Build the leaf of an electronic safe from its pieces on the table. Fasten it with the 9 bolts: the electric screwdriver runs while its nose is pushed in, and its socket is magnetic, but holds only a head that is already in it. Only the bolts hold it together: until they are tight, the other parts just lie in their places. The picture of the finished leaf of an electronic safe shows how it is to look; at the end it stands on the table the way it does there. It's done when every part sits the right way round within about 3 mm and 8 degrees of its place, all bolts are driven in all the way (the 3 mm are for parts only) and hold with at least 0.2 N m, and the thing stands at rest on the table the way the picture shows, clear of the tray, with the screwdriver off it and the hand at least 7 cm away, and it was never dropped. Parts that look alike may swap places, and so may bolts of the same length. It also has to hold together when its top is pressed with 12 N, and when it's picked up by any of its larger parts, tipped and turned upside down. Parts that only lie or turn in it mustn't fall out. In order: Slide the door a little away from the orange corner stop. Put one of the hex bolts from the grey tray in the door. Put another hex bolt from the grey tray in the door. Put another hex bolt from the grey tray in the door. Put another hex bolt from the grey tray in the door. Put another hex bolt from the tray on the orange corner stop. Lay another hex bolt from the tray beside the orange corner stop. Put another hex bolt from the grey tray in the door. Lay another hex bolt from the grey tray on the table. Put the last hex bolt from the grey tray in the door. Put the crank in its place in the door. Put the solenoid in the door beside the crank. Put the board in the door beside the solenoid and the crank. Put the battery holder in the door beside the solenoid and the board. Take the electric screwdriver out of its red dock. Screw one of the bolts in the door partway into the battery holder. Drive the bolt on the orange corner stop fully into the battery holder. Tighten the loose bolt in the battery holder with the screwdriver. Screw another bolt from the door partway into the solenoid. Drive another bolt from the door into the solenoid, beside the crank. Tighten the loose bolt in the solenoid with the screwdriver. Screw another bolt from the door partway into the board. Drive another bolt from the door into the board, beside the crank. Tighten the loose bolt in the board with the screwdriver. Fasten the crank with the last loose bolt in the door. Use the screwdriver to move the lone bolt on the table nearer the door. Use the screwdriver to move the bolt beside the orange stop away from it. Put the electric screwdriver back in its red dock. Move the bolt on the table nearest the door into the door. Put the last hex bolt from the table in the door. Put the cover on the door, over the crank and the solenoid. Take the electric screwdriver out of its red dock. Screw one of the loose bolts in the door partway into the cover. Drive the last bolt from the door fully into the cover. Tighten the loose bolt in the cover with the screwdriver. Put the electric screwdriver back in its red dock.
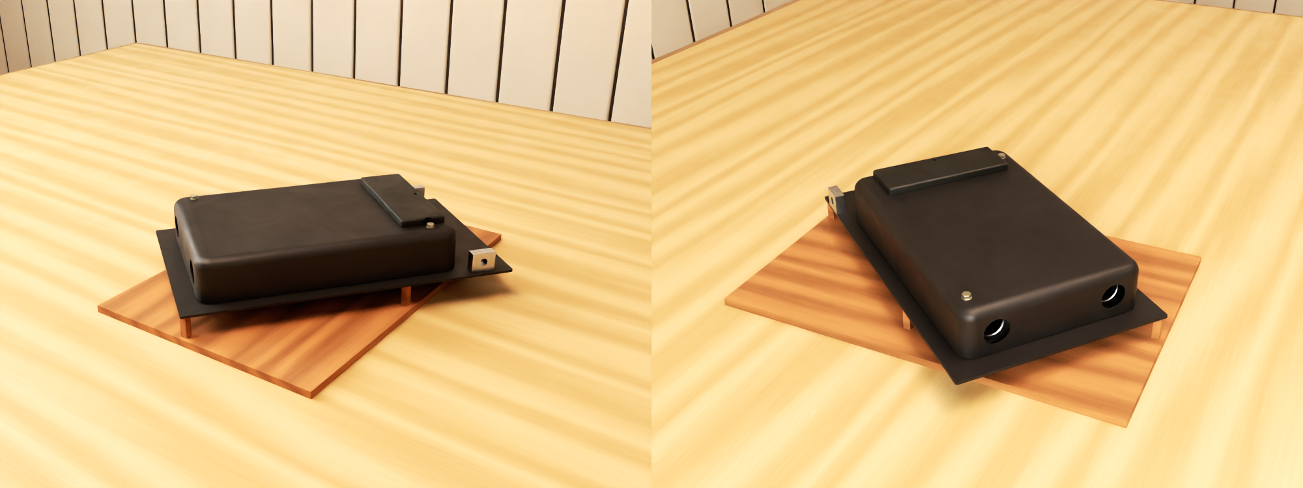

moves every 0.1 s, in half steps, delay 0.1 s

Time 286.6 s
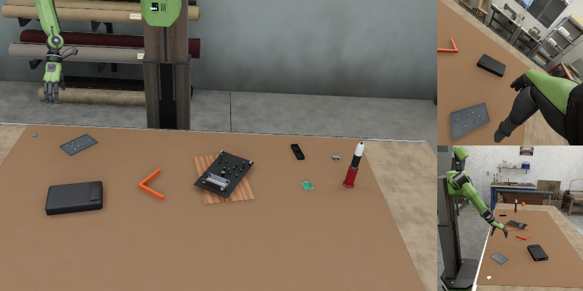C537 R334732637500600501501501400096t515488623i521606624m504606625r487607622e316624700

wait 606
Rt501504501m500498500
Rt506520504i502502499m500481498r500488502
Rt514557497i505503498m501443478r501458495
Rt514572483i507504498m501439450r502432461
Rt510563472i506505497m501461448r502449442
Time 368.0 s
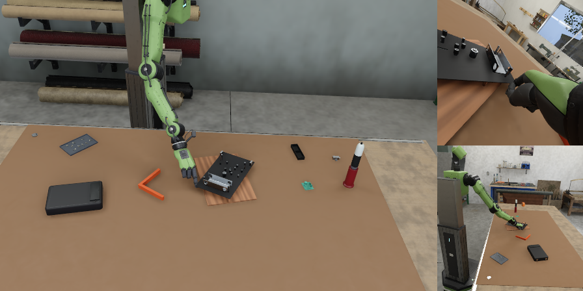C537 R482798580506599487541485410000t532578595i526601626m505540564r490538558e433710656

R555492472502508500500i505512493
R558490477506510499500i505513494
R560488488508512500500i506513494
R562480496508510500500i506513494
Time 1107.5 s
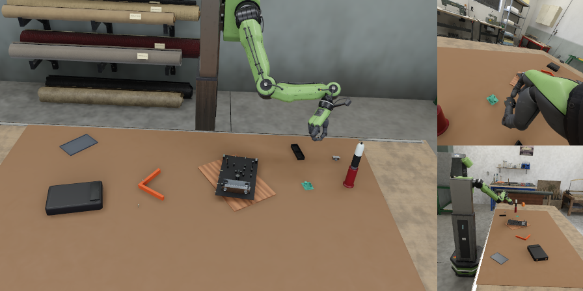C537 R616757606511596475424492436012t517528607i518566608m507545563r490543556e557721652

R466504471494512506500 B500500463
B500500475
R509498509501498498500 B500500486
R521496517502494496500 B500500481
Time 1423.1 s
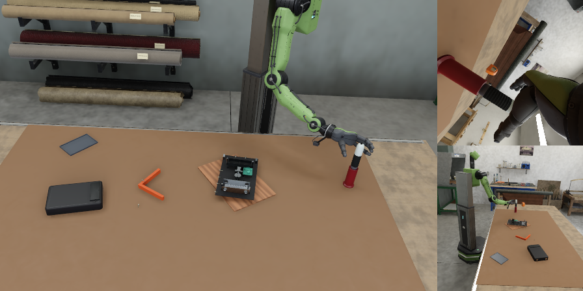C537 R655758586522506403597503522096t515488623i521601626m504606625r488607621e575723676

R506502445500510500500
R504502453500508500500
R503500463500506500500
R503500478500504500500
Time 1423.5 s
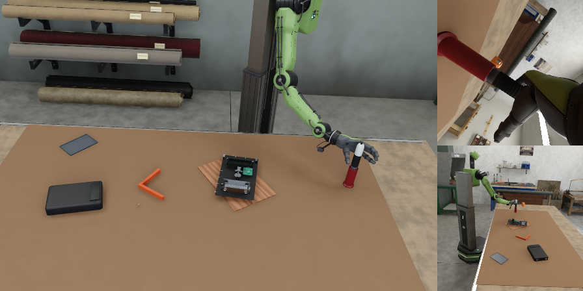C537 R656759574516505401599503516096t515488623i521601626m504606625r488607621e585719669

hold
hold
hold
hold
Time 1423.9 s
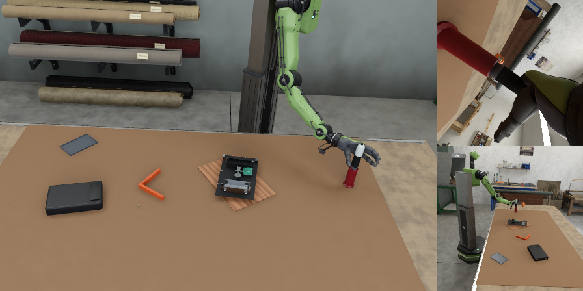C537 R656759572514505401599503514096t515488623i521601626m504606625r488607621e588718667

Ri500504499
Rt503509503i500485502m500492501r500498501
Rt510532503i500450490m500464494r500481501
Rt515556494i500438461m501438465r501439482
Rt512560482i500461438m501448444r503434450
Rt508540481i500494454m501475453r504460442
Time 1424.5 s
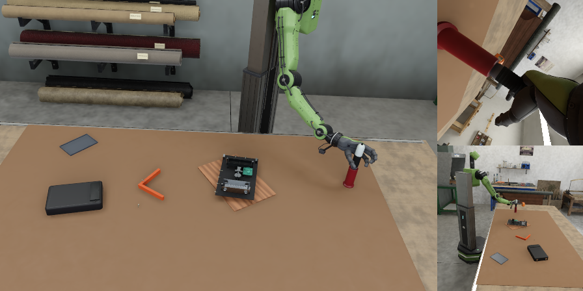C537 R656759572514505401599503514021t525520626i521548613m505564615r486577621e588718667

Rt503520487i501505479m500496475r501492459
Rt502511491i500503492m500500489
Rt501508493i500504492m500501490r500502490
Rt501503496i500504491m500502491r500503491
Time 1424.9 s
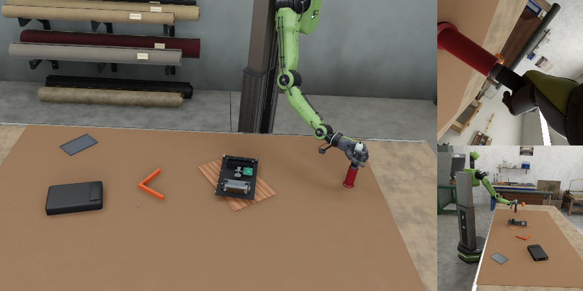C537 R656759572514505401599503514000t533559608i521538571m505538571r490535566e588718668

R499496497t500503497i500505491r500504492
R499488497t500503498i500505490m501504491r500505491
R499476497499500502500i500506490m501504491
R500462500t500503498i501507490m501505490r500505490
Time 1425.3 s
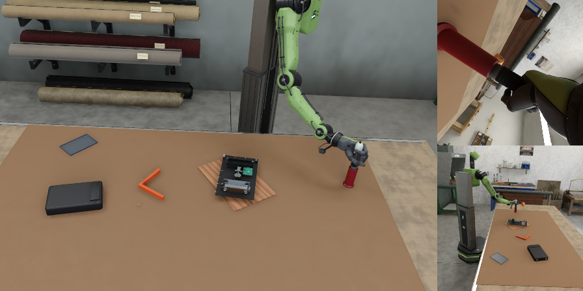C537 R657758572514506401599503514000t534562604i520537569m505537569r490535564e587718668

R499452502499498502500i501508490r500506490
R499438504500498500500m500506490
R497426503i501508490r499507490
R499418502m500507490r499508490
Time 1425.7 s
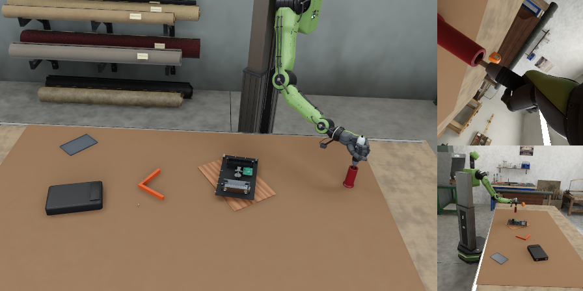C537 R657749572515506401599504515000t534563603i520537569m505537568r491534563e581718668

R501418503r499509490
R502420501m501508489
R500428500
R497454501
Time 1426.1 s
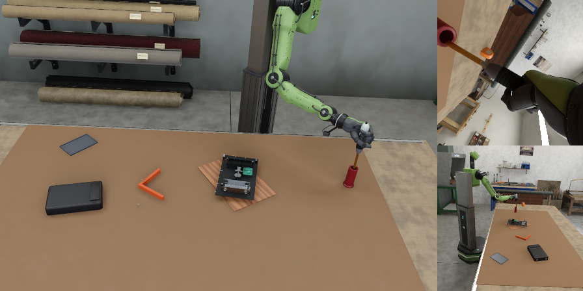C537 R657733572515506401599504515000t534563603i520537569m505537568r490534562e573716666

R497482501
Ri501507489
hold
hold
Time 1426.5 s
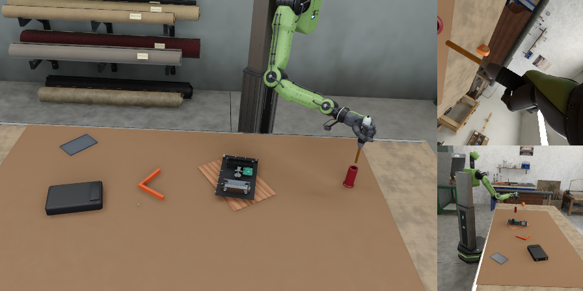C537 R656727571515505401599504515000t534563603i520537569m505537568r490534562e571715664

hold
Rr500509491
R499498504502500501500
hold
hold
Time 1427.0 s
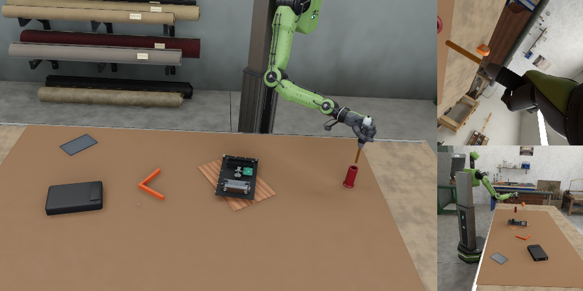C537 R656727571515505401599504515000t535563603i520537569m506537568r491534562e572715664

hold
hold
hold
hold
Rm500508488
hold
hold
hold
hold
Rm501508489
hold
hold
hold
hold
hold
Rr499510492
hold
hold
hold
hold
hold
hold
hold
hold
hold
Rr500509491
hold
hold
hold
Rm500508489
hold
Rr499509491
hold
hold
hold
hold
hold
hold
hold
hold
hold
hold
hold
Rm501508489
hold
hold
hold
hold
hold
Rm501508490
hold
hold
hold
hold
hold
hold
Rm500508489
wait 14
Rm501508489
hold
hold
hold
hold
hold
Rr500510491
R504500520504496493500
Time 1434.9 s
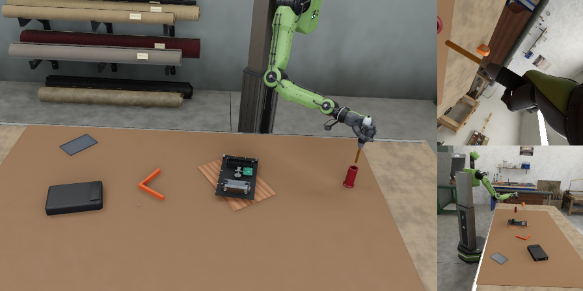C537 R656727571515505401599504515000t535563603i520537569m506537568r490534562e572715664

R512500543507490483500
R517500566512484476500
R519498579513482473500
R518498585513480471500
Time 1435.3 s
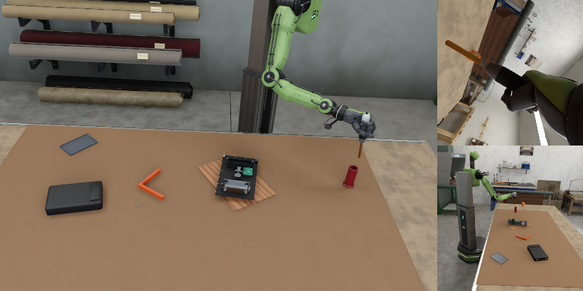C537 R660728581523508403597490522000t535563603i520537569m506537568r491534562e569717667

R511494585513478471500
R507490586515478471500
R504486589517478472500
R500484586517478472500
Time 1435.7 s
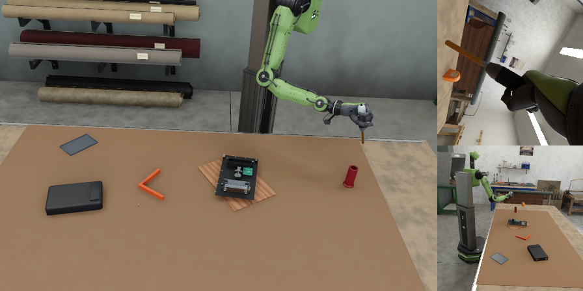C537 R663726598539511409588468534000t535563603i520537569m506537568r491534562e564720675

R497482583517478472500
R496480580517478472500m500508488
R494478580519478472500
R490476581518478474500r499509491
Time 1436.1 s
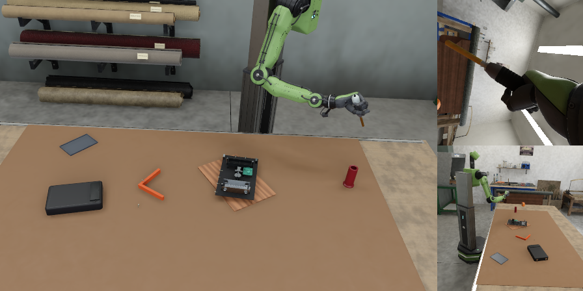C537 R664723616555512418574447542000t535563603i520537569m505537568r491534562e557721682

R488474580518478474500
R486472579518476474500
R482468578518476474500
R479466579518476474500m500508489
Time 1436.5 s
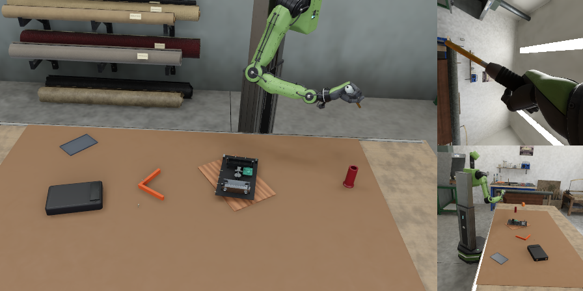C537 R662717633570510429555429544000t535563603i520537569m505537567r491534562e551721689

R478466579520476475500
R474462578520476475500
R473460573518476476500
R472456571518476476500m501508489r499510492
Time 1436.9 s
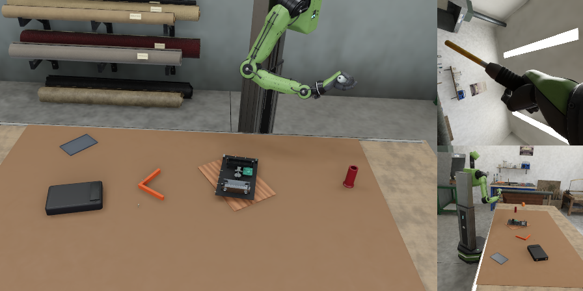C537 R657710650582505443534415541000t535563603i520537569m505537567r491534562e545720696

R470456570520474477500
R465452571520474477500
R466458563517478478500
R479474535
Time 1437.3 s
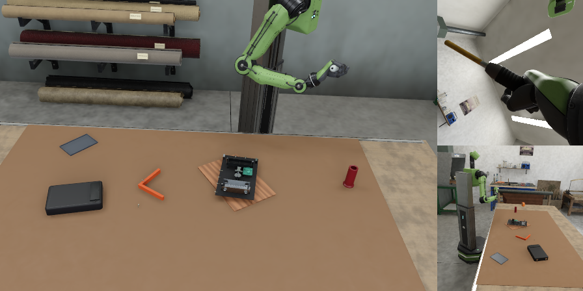C537 R651700665591497459512407534000t535563603i520537569m505537567r490534562e539718703

R495492511503494497500
R503500499500498500500
hold
R500498500
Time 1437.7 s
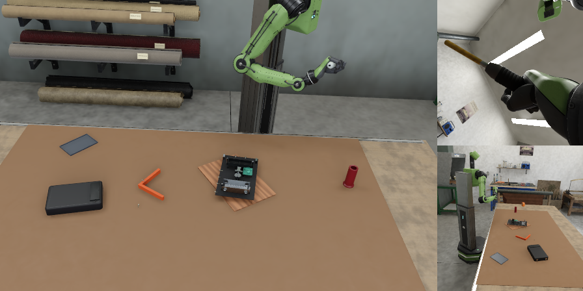C537 R649698668593494463507405532000t535563603i520537569m505537567r490534562e537718705

hold
R491490514503496497500
R483480528507490492500
R472468544510484487500
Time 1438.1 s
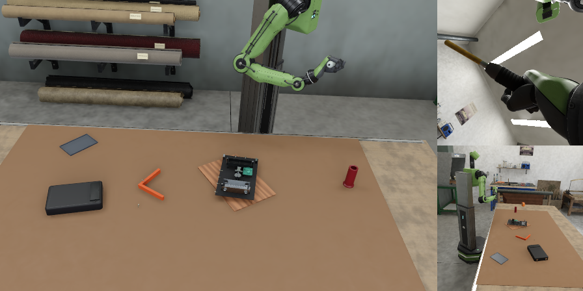C537 R647696671593492465503405530000t535563603i520537569m505537567r490534562e536717707

R465458552514480483500
R459450558515476479500
R454448561515476478500m500508490
R450448560515476479500
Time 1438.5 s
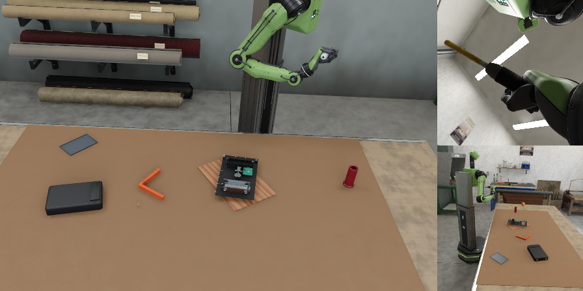C537 R640688681596483477488403522000t535563603i520537569m505537567r490534562e533714711

R447446557513476479500
R451450550512476481500
R458456539510480482500
R473472525505486489500
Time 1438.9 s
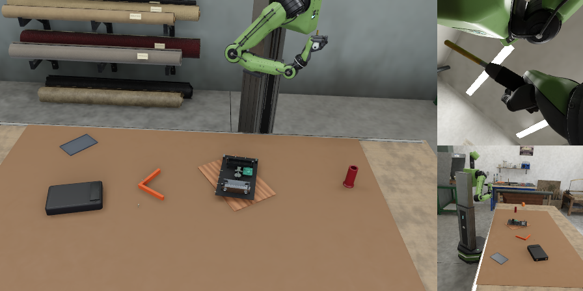C537 R629676693595469492470405508000t535563603i520537569m505537568r490534562e526709719

hold
hold
R503498499502500501500
hold
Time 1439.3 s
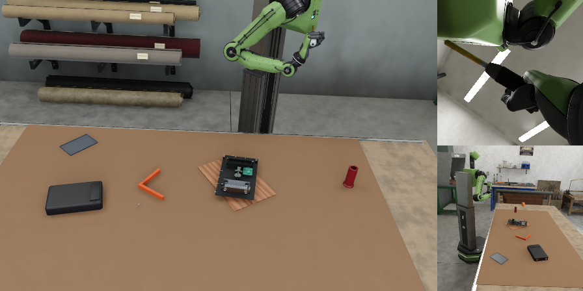C537 R627674695594467494467406507000t535563603i520537569m505537568r490534562e525708720

Rm501508489
hold
R500500500
hold
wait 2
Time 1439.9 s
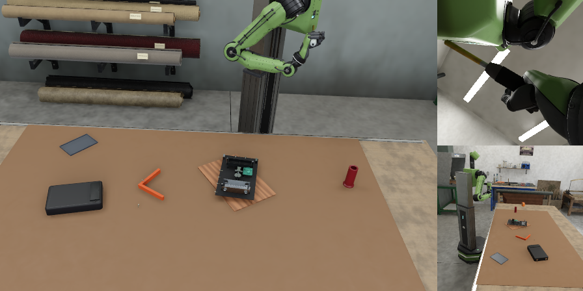C537 R627674695594467494467406506000t535563603i520537569m506537568r490534562e525708720

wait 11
Ri501507489
hold
hold
hold
hold
hold
hold
Rr500510493
hold
hold
hold
hold
Rm500508489r499510492
hold
hold
hold
hold
Rr499509491
hold
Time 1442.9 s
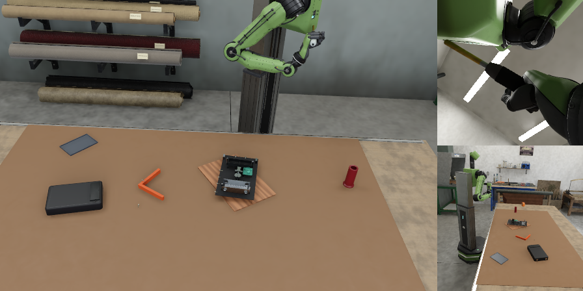C537 R627674695594467494467406506000t535563603i520537569m505537568r491534562e525708720

hold
hold
hold
hold
hold
hold
hold
hold
hold
Rr500510492
hold
hold
hold
hold
Rr499510492
hold
hold
hold
hold
hold
hold
hold
hold
hold
hold
hold
Rm501508490
hold
hold
hold
hold
hold
hold
hold
hold
Rm500508489
hold
hold
hold
Rr499510492
hold
hold
hold
hold
Rm501508489
hold
hold
hold
hold
hold
hold
hold
hold
Rm500508489
hold
hold
hold
hold
hold
hold
hold
hold
hold
hold
hold
hold
hold
hold
hold
hold
Rm501508489
hold
hold
hold
hold
hold
hold
hold
hold
Rm500508489
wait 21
Rm501508489
hold
hold
hold
hold
hold
Ri501508490
hold
hold
hold
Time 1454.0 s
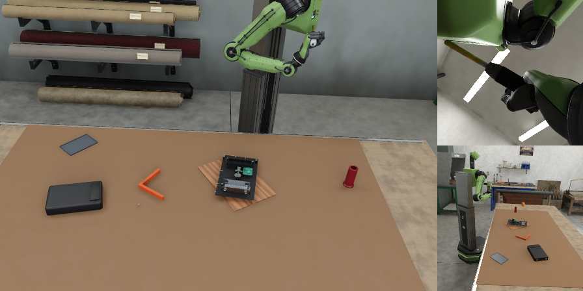C537 R627674695594467494467406506000t535563603i520537569m506537568r491534562e525708720

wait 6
Ri502507489
R503502499501500503500m500508488
R506518494504502508500
R512534487506506514500
R517550480511508520500
R514540483510506516500i501508489m500508489
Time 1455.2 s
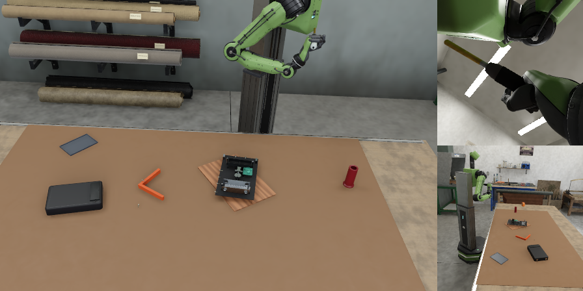C537 R630681692596475490475403504000t535563603i520537569m505537567r491534562e525708721

R506520494
Rr499509491
hold
hold
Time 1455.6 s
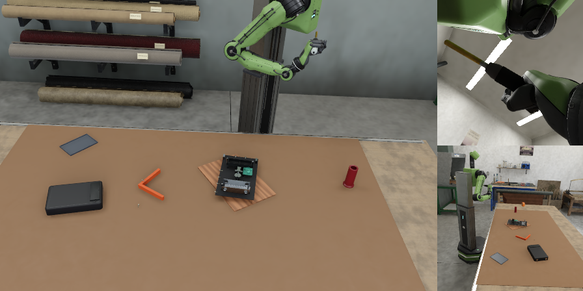C537 R630684691597478488478402502000t535563603i520537569m505537567r490534561e526708722

hold
R502502501501500503500
R506512495504502508500i501508489r500510492
R511526491507504511500m501508489
R512536487508506515500
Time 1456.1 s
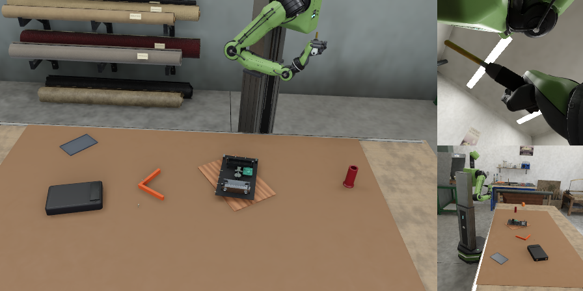C537 R631685690597481487481402501000t535563603i520537568m505537567r491534561e526708722

R512540487510506516500
R512538487510504516500
R510534488508504513500
R506520494505502510500
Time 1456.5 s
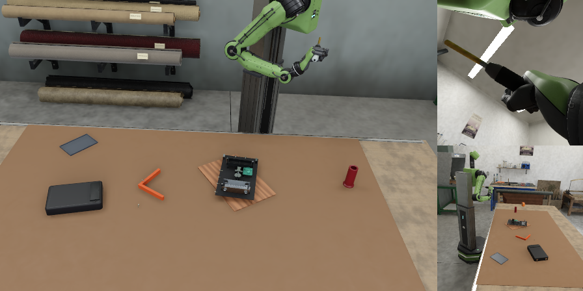C537 R633694687598491483490401495000t535563603i520537568m506537567r491534561e526708724

hold
hold
Rr499510493
Rm500508490
hold
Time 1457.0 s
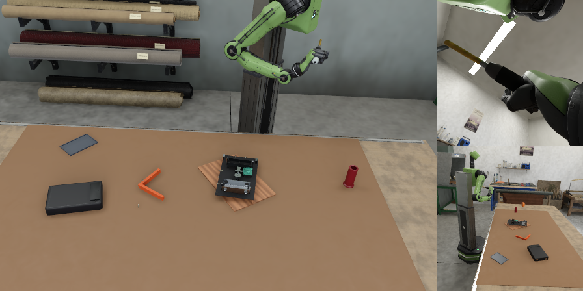C537 R634696686598494482493400494000t535563603i520537569m506537567r491534562e526708724

hold
hold
hold
hold
hold
hold
Rr499509492
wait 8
Rm501508489
hold
hold
hold
hold
hold
hold
hold
Rr499509491
hold
hold
hold
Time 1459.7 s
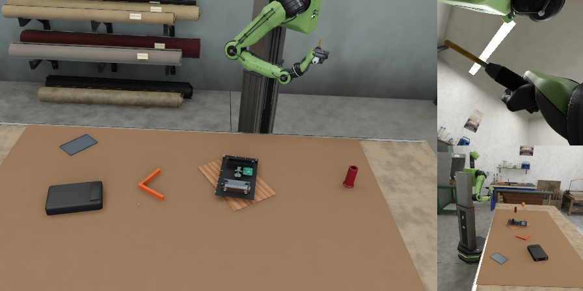C537 R634696686598494482493400494000t535563603i519537569m505537567r491534561e526708724

hold
Rr500510492
hold
Rm500508489
hold
Ri500508489
hold
hold
hold
hold
Ri501508489
Rr499510493
hold
Ri502507489
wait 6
Rr499509492
Rm501508490
hold
hold
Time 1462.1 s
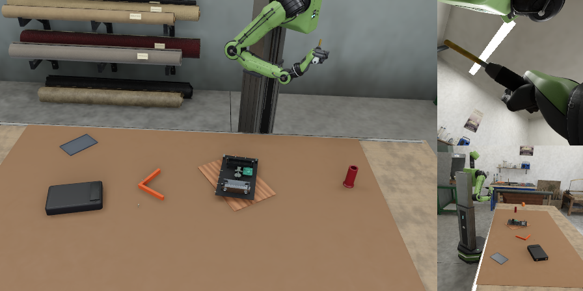C537 R634696686598494482493400494000t535563603i520537569m505537568r490534562e526708724

hold
hold
hold
hold
hold
Rm500508489
hold
hold
hold
hold
Ri501508490
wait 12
Rr500509491
hold
hold
hold
Ri501508489
Rr499510492
hold
hold
hold
hold
hold
hold
hold
hold
hold
Rr499510493
hold
hold
hold
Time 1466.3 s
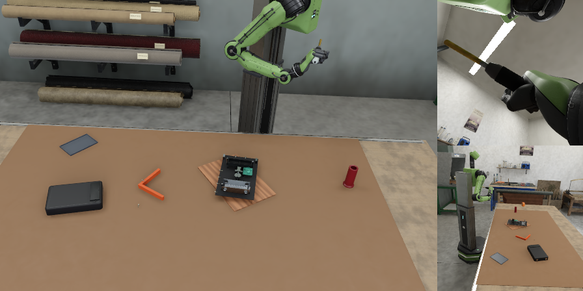C537 R634696686598494482493400494000t535563603i520537569m505537568r491534562e526708724

hold
hold
hold
hold
hold
Rr500510492
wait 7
Ri502507489r499509491
hold
hold
hold
hold
Rr499510492
hold
hold
hold
Ri501508489
hold
hold
Rm501508490 B500500502
R502498501r499510493 B500500510
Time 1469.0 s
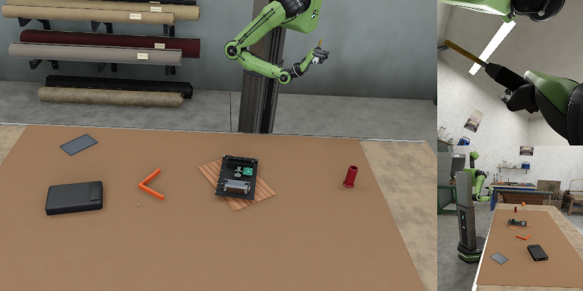C537 R634696686598494482493400494000t535563603i520537568m505537567r491534561e526708724

R506498500502496501500i501508490 B500500522
R509494497502492501500 B500500537
R512492496501488503500 B500500549
R511490498500488504500 B500500560
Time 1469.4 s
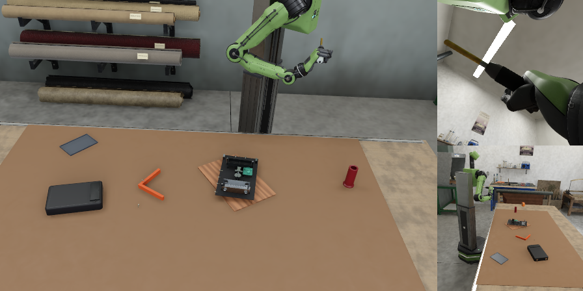C537 R640695689600494493493400493000t535563603i520537569m506537568r490534562e529709718

R511492500501490503500 B500500568
R508490502501492503500 B500500575
R507492504501492503500 B500500579
R505494503501494503500m500508489 B500500580
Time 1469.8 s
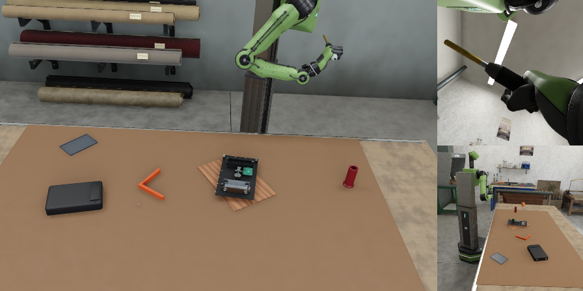C537 R654693700598496520497400492000t535563603i520537569m506537568r490534562e538709701

Rr499509492 B500500579
B500500576
B500500570
R497502500500504500500 B500500561
